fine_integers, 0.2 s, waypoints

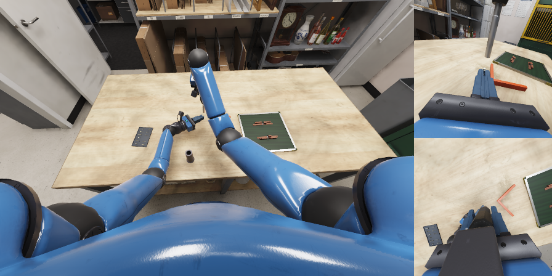R 683 -14 276, 33 -6 -94, -17 -99 1, 37. L 671 0 82, 50 -86 -11, -86 -50 0, 2. Base. Camera 99 -3 773, 52 -3 -86, -6 -100 0
68296,-1363,27589,30497,-2600,5342,3728,67069,-6,8206,16888,-9682,15102,174,0,0,0

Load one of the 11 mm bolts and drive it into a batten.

68252,-956,27647,30527,-2598,5338,2719,67039,-15,8208,16893,-9695,15095,0,2,21,0
